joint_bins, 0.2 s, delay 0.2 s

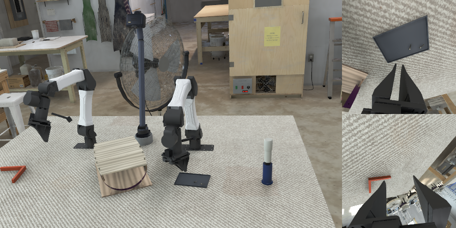R joints -21 -14 106 56 87 36, 351 -375 186, 51 -13 -85, 74 58 35, 69. L joints 5 15 97 59 91 -32, 397 295 74, 14 1 -99, 60 80 9, 14. Camera 1657 535 852, -91 -20 -37, -18 98 -8

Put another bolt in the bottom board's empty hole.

128 128 128 128 128 128 234 122 136 127 127 131 126 48
